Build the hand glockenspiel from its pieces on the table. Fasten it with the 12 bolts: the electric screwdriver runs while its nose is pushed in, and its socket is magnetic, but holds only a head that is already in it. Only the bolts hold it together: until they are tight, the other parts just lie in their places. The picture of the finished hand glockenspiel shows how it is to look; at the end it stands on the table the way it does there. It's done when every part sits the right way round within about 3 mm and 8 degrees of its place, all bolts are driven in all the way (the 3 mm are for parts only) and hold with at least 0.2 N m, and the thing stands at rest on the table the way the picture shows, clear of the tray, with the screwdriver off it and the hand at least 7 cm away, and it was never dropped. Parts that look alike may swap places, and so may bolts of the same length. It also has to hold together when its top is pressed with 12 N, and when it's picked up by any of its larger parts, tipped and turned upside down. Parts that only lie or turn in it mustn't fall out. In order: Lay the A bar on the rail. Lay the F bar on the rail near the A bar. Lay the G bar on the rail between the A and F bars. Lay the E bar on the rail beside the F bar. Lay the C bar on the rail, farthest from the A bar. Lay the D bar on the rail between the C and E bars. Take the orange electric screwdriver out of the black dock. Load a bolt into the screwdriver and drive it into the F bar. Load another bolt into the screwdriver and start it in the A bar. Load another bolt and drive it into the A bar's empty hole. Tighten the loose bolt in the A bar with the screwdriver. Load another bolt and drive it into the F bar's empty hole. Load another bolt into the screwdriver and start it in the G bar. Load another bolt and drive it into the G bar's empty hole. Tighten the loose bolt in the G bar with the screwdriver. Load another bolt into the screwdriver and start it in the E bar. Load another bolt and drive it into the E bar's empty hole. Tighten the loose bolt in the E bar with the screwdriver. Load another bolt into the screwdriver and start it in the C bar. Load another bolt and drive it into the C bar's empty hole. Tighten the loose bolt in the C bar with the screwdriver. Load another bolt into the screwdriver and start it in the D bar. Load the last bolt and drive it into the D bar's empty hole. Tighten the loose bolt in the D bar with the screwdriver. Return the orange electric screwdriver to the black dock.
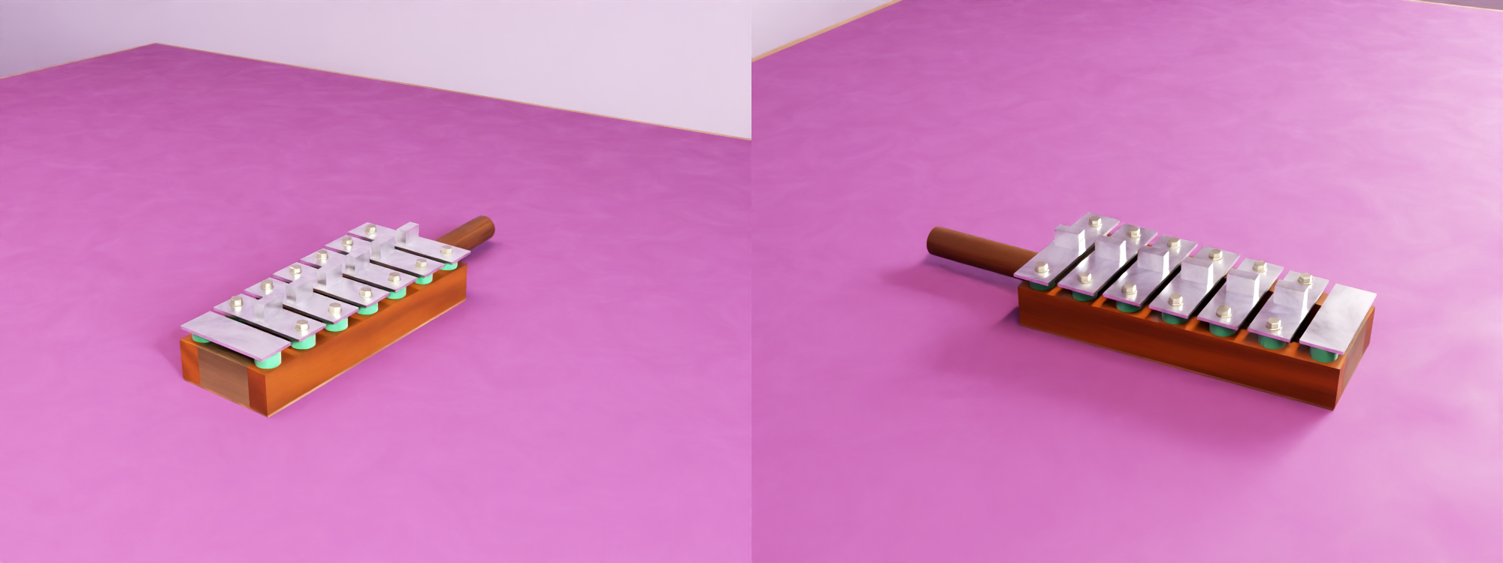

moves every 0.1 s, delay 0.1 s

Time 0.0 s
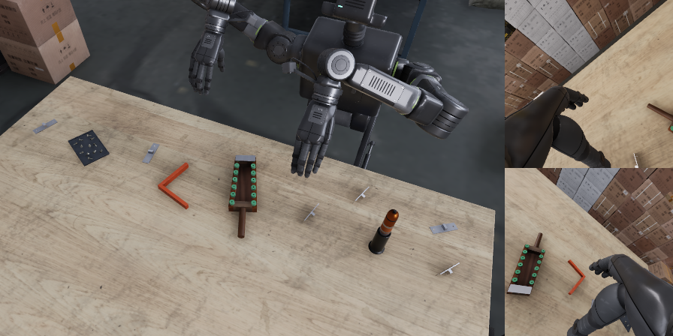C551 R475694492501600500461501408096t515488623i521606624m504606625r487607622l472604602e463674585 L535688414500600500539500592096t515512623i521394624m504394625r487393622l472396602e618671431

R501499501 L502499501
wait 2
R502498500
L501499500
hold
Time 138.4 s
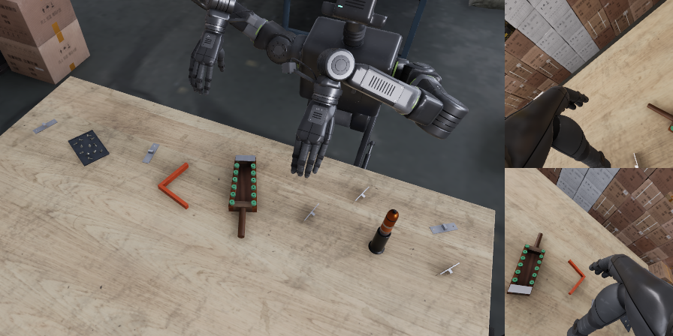C551 R475694492501600500461501408096t515488623i521606624m504606625r487607622l472604602e464673585 L535687414501600500539500592096t515512623i521394624m504394625r487393622l472396602e618670431

R502479503499500501500e503477506 L502478502499500501500e503475509
R502473503e504468507 L502473503e504469510
R502470502e505461507 L503470502e503465511
R502467500e505457506 L502468500e502463512
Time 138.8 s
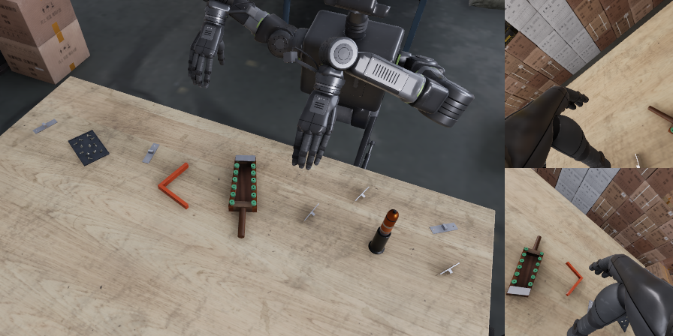C551 R475685493500600500461500408096t515488623i521606624m504606625r487607622l472604602e466661588 L536678415500600499539501592096t515512623i521394624m504394625r487393622l472396602e620658436

R501464499e504453506 L501465499e501460512
R501463499e503452506 L501464499e500459510
R501464500e500452505 L501465499e500460508
R501467500e497454504 L501467500500500500500e500462505
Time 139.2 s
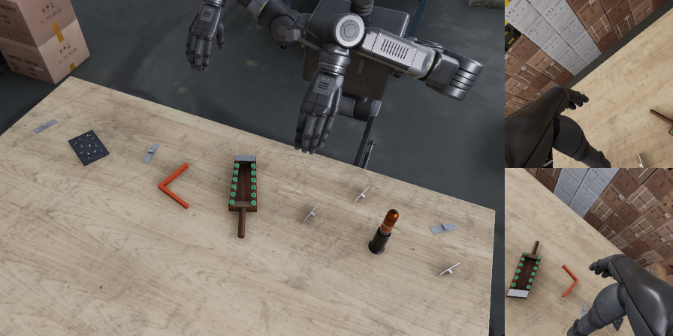C551 R475671493500600500461500408096t515488623i521606624m504606625r487607622l472604602e470644590 L536664414500600499539501592096t515512623i521394624m504394625r487393622l472396602e620642441

R501471499e494457504 L501471500e500465502
R500476499e492462503 L500476499e500470499
R500482499500500499500e490469502 L500482498e500476496
R501488499e489477502 L501489498e501483494
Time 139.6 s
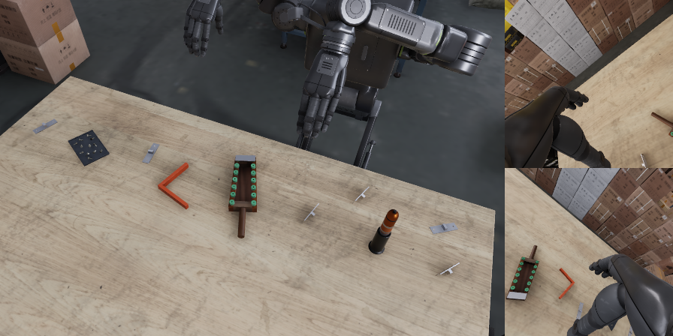C551 R475660493500600500461500408096t515488623i521606624m504606625r487607622l472604602e472631590 L536653414500600499539501592096t515512623i521394624m504394625r487393622l472396602e620631444

R501495499e490487501 L501496498e501491494
hold
hold
hold
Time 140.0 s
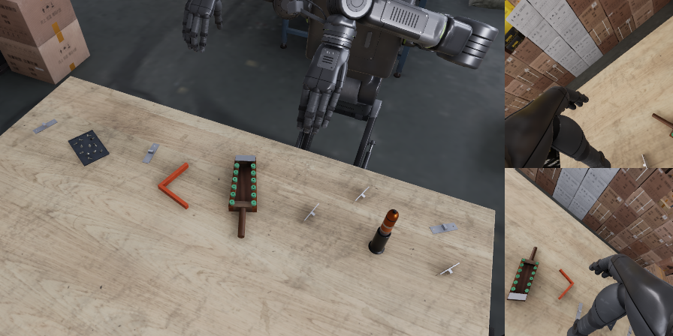C551 R475659492501600501461501408096t515488623i521606624m504606625r487607622l472604602e469628590 L535652413500600499539501592096t515512623i521394624m504394625r487393622l472396602e621629443

hold
L501497501500500500500
hold
hold
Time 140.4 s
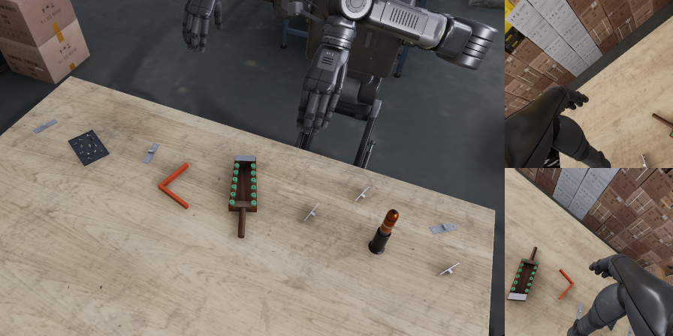C551 R475658492501600500461501408096t515488623i521606624m504606625r487607622l472604602e470628590 L535652414500600499539501592096t515512623i521394624m504394625r487393622l472396602e620629443

L502499500
hold
hold
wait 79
B500503500
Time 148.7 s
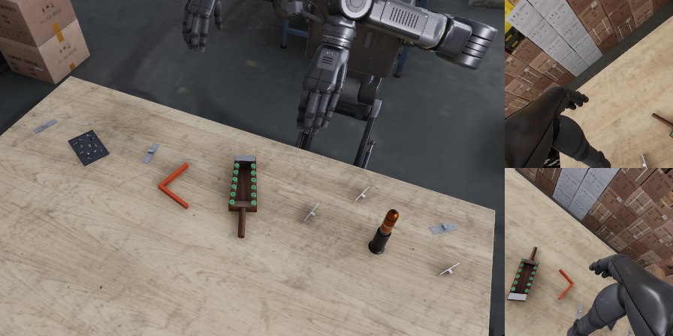C551 R475658492501600500461501408096t515488623i521606624m504606625r487607622l472604602e470628590 L535652414500600499539501592096t515512623i521394624m504394625r487393622l472396602e620629443

B500512500
B500527500
B500541499
B500551499
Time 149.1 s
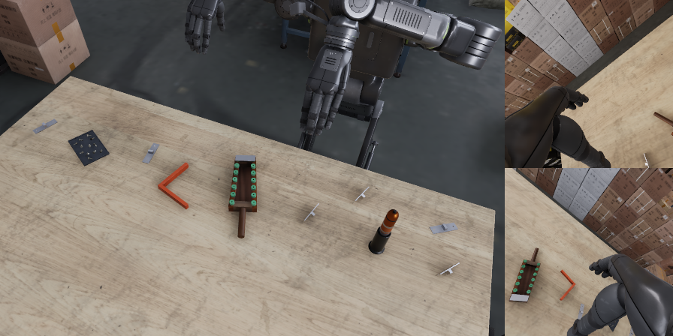C551 R480659490502600500461501408096t515488623i521606624m504606625r487607622l472604602e480627586 L541651411501600499539501592096t515512623i521394624m504394625r487393622l472396602e631629438

B500554500
B500553500
B500543499
B500531499
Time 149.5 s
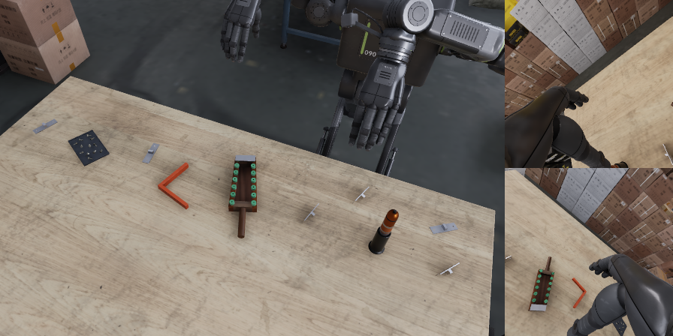C551 R505658480500600501460501408096t515488623i521606624m504606625r487607622l472604602e500628577 L566652400500600500539500592096t515512623i521394624m504394625r487393622l472396602e651629430

B500514500
hold
hold
hold
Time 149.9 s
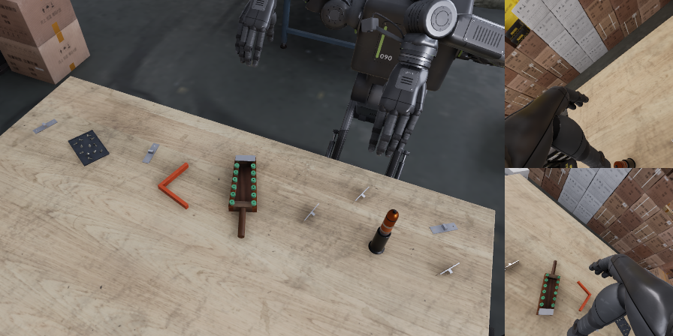C551 R508658478501600500460501408096t515488623i521606624m504606625r487607622l472604602e503629576 L569652399500600499540501592096t515512623i521394624m504394625r487393622l472396602e653629428

hold
hold
hold
hold
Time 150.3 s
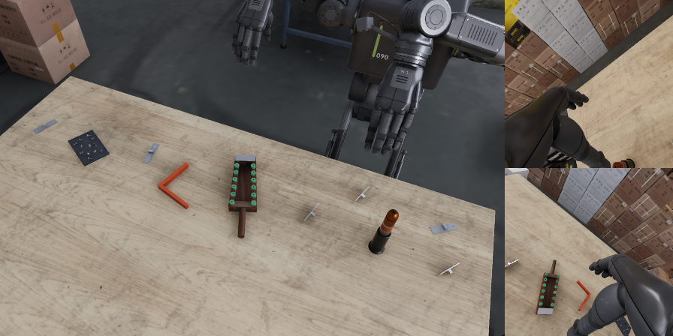C551 R509658478501600500460501408096t515488623i521606624m504606625r487607622l472604602e504628576 L569651399500600499539501592096t515512623i521394624m504394625r487393622l472396602e654629428

hold
hold
hold
hold
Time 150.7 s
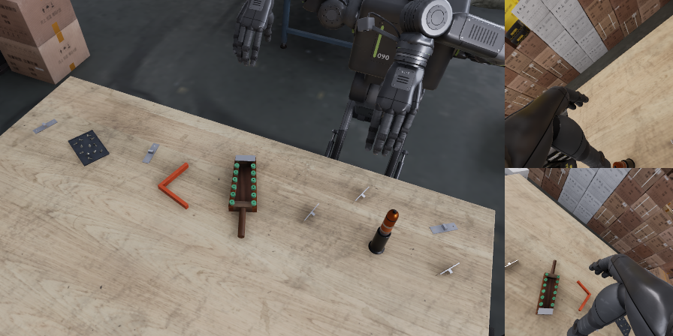C551 R508658478501600500460501408096t515488623i521606624m504606625r487607622l472604602e503628576 L568652399500600499540501592096t515512623i521394624m504394625r487393622l472396602e654629428

hold
hold
hold
hold
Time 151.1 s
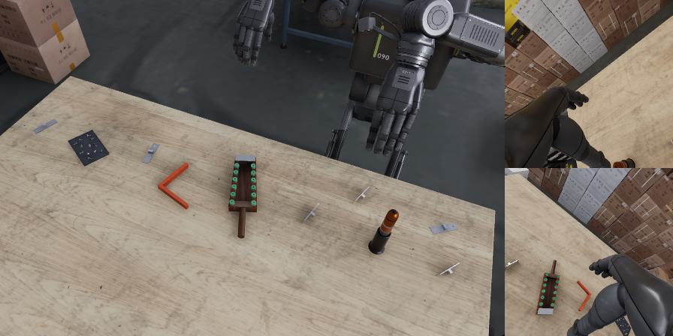C551 R509658478501600500460501408096t515488623i521606624m504606625r487607622l472604602e503628576 L569652399500600499539501592096t515512623i521394624m504394625r487393622l472396602e654629428

hold
hold
hold
hold
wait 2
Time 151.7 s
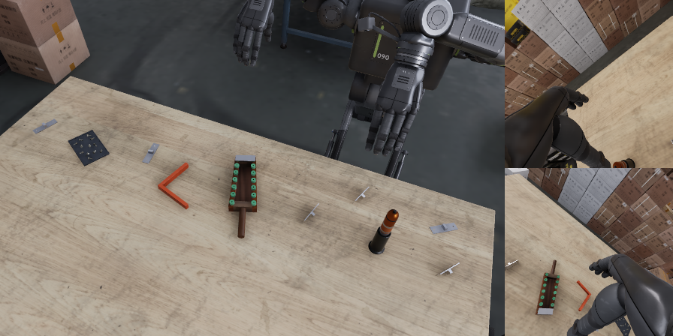C551 R508658478501600500460501408096t515488623i521606624m504606625r487607622l472604602e503628576 L569652399500600499539501592096t515512623i521394624m504394625r487393622l472396602e654629428

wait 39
Li499500500m500504500
Li498500500m500524497r500516501l500505502
Li496500500m501551480r500543492l502529507
Li495500500m502555456r502562465l506558491
Lm502535456r503548448l507559463
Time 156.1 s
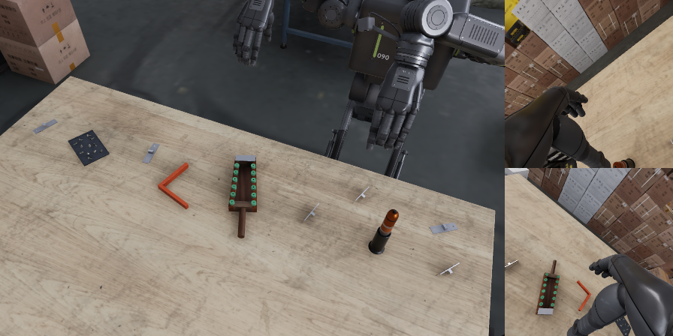C551 R508658478501600500460501408096t515488623i521606624m504606625r487607622l472604602e503628576 L569652399500600499539501592078t515512623i517394624m505444605r488438612l474427608e654629428

Lm501512473l505533455
Lm501503492l501507466
Lm500501495l500500489
Lr500500495l500500495
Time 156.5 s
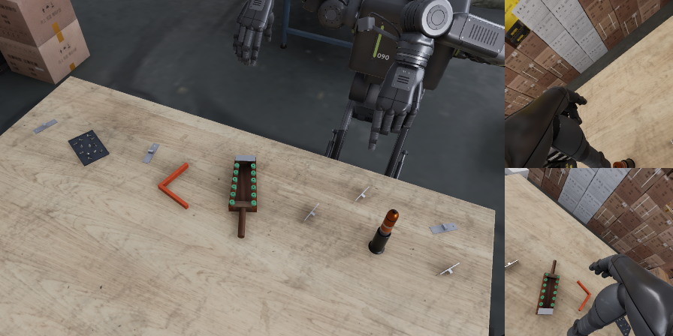C551 R508658478501600500460501408096t515488623i521606624m504606625r487607622l472604602e503628576 L569652399500600499539501592071t515512623i515396624m506457576r490460570l479462562e654629428

hold
hold
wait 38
L501500501
L500501502502500501500
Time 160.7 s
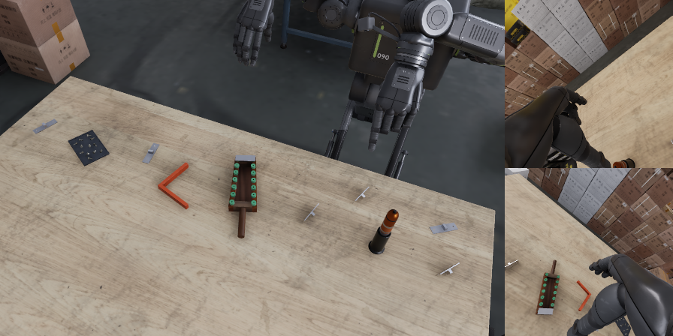C551 R508658478501600500460501408096t515488623i521606624m504606625r487607622l472604602e503628576 L569652399500600499539501592071t515512623i515396624m506456574r490460566l478461560e654629428

L498504504504501503500
L495507507507501504500
L493511510509501506500e501506497
L490512514512501508500
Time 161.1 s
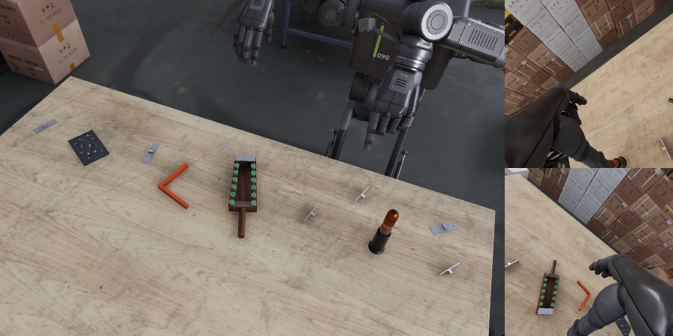C551 R508658478501600500460501408096t515488623i521606624m504606625r487607622l472604602e503628576 L566655402495600508541495591071t515512623i515396624m506456574r490460566l478461560e654631427

L489514517515501509500
L487514521519501510500e502514493
L487514523522500512500
L486512527525499513500e505517493
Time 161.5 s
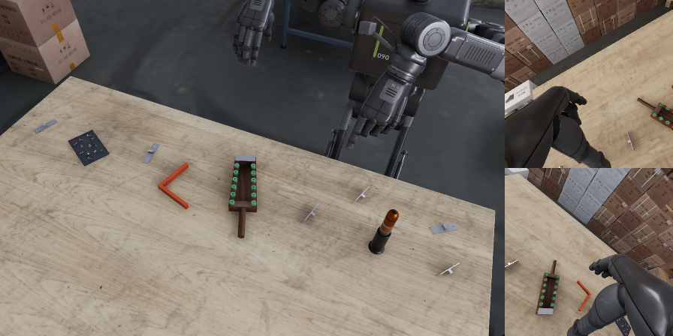C551 R508658478501600500460500408096t515488623i521606624m504606625r487607622l472604602e503628576 L560660411482593532543478587071t515512623i515396624m506456574r490460566l478461560e655637424

L485512530529498514500
L485506532532497514500e504521493
L486500532535496514500
L489494531538495514500e507525492
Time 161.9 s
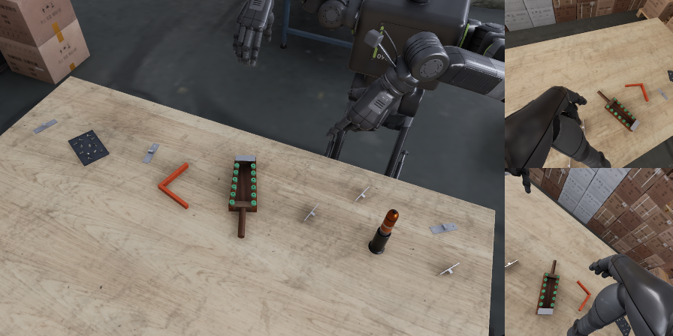C551 R508658478501600500460501408096t515488623i521606624m504606625r487607622l472604602e504628576 L553662425464566566547451574071t515512623i515396624m506456574r490460566l478461560e657646421

L490489529543493514500e508528492
Re500501500 L493483523545492512500e509528494
L496480516549491511500e509533494
L499474508552491509500e510535495
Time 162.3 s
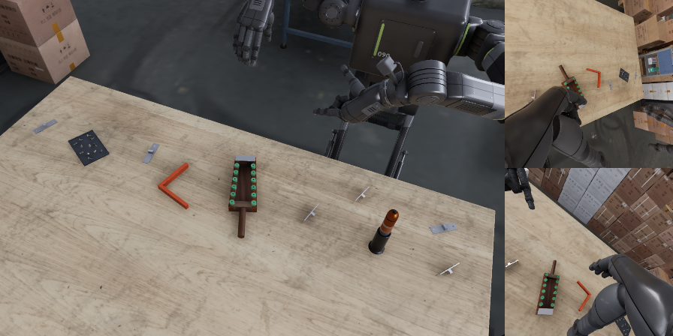C551 R508659478501600500460501408096t515488623i521606624m504606625r487607622l472604602e503628576 L548655436449509585551423539071t515512623i515396624m506456574r490460566l478461560e660658419

L502469497555491508500e511534497
L505471486559491506500
L508474475561491504500e513537501
L511481464563493502500
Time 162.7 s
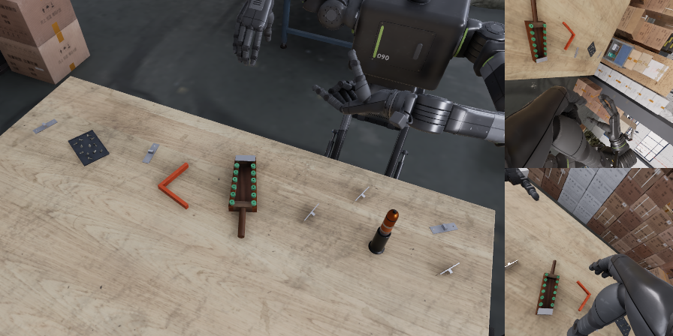C551 R508658478501600500460501408096t515488623i521606624m504606625r487607622l472604602e503628576 L549639429440438550557423472071t515512623i515396624m506456574r490460566l478461560e665672418

L514489453564494501500e516536504
L517500445566495500500
L519511439567497499500e518535507
L522524436567498499500
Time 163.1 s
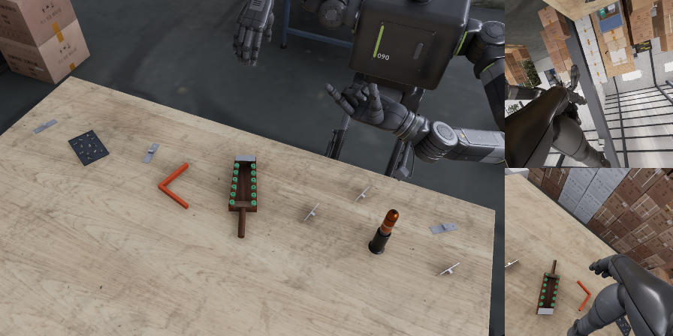C551 R508658478501600500460501408096t515488623i521606624m504606625r487607622l472604602e503628576 L554638407437423486559465427071t515512623i515396624m506456574r490460566l478461560e672686420

L524537432568497498500e520532511
L527549431569496498500
L531559430568494498500
L536567432565491497500
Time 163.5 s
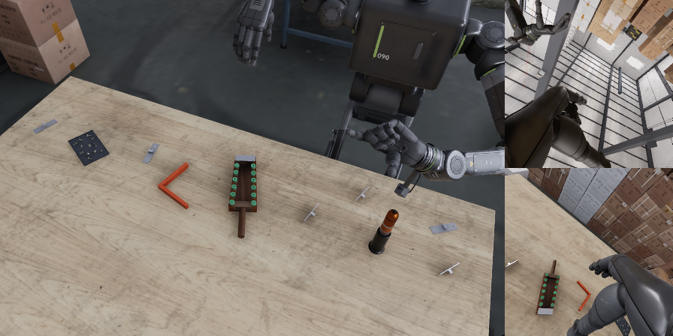C551 R508658478501600500460501408096t515488623i521606624m504606625r487607622l472604602e503628576 L565659376438471427563536431071t515512623i515396624m506456574r490460566l478461560e680698424

L542571435562488495500
L548569443556486493500e520506507
L552563451550486491500e518502505
L552554464544488490500
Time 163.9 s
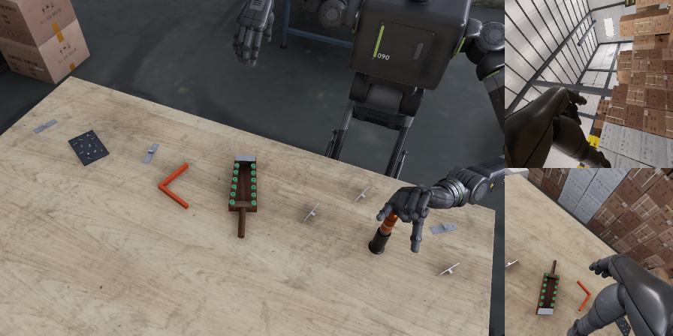C551 R508658478501600500460501408096t515488623i521606624m504606625r487607622l472604602e503628576 L583690352453540422575565488071t515512623i515396624m506456574r490460566l478461560e689700427

L554546473540488490500e514496502
L555538482537490491500e513495502
L552532492535492492500
L550525500533494493500e513491500
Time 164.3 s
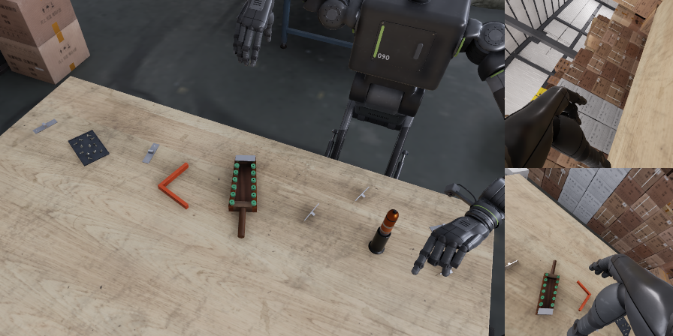C551 R508658478501600500460501408096t515488623i521606624m504606625r487607622l472604602e503628576 L605709345470581449582549530071t515512623i515396624m506456574r490460566l478461560e695698428

L546518508531496494500
L543513513530498496500
L539507517527499497500e509492501
L535503520525500498500
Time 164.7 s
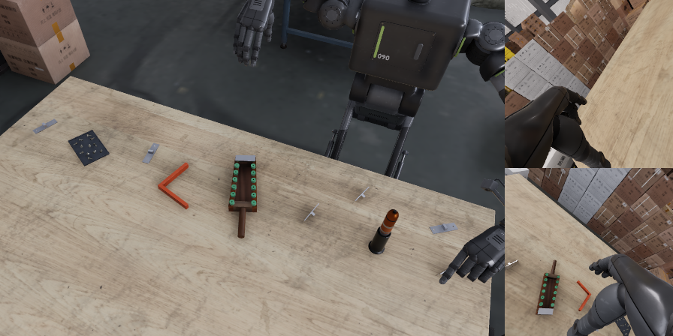C551 R509658478501600500460501408096t515488623i521606624m504606625r487607622l472604602e503628576 L623715351477596486582527549071t515512623i515396624m506456574r490460566l478461560e699694428

L532499521524502499500
L530496522522503500500
L527494522519503501500
L525492520517503501500
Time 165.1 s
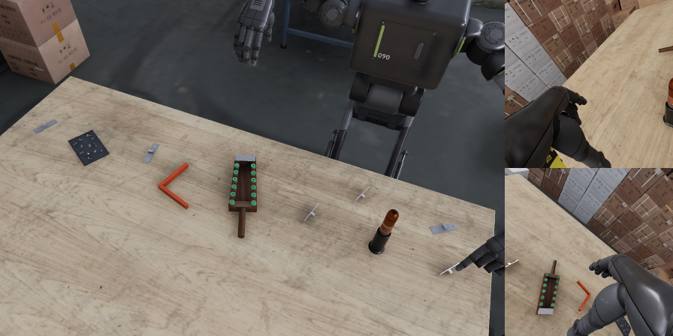C551 R509658478501600500460501408096t515488623i521606624m504606625r487607622l472604602e503628576 L635715361477596516584512553071t515512623i515396624m506456574r490460566l478461560e703692429

L522490519516504501500
L519489517514504501500e502497500
L516491515511504501500
L513492513509503501500
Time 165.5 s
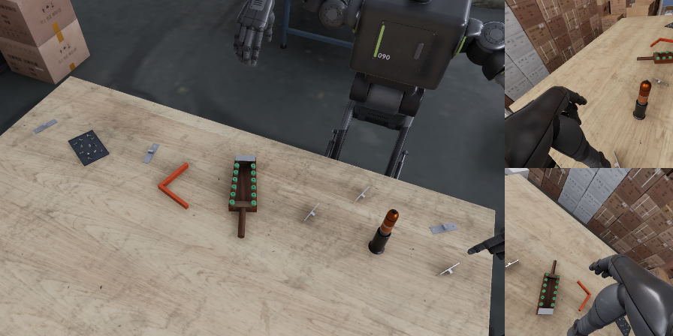C551 R509658478501600500460501408096t515488623i521606624m504606625r487607622l472604602e503628576 L643711369476591535587503550071t515512623i515396624m506456574r490460566l478461560e705690429

L511492511507503501500
L509494508506502501500
L506496506
L503497503502501500500
